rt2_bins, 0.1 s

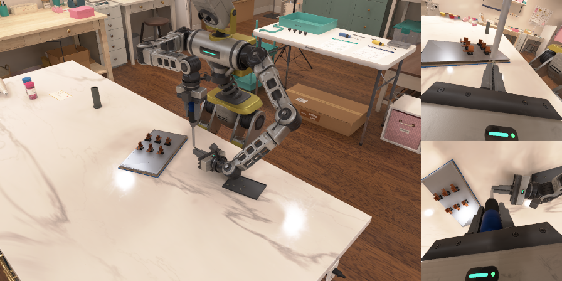R 365 138 989, -1 0 -100, -18 98 0, 31. L 361 149 817, -9 -99 -8, -100 9 0, 2. Base. Camera 1246 1035 1683, -62 -56 -54, -67 74 0

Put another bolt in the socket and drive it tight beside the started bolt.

0 128 128 127 128 128 128 255 128 128 128 124 129 128 255 128 128 128
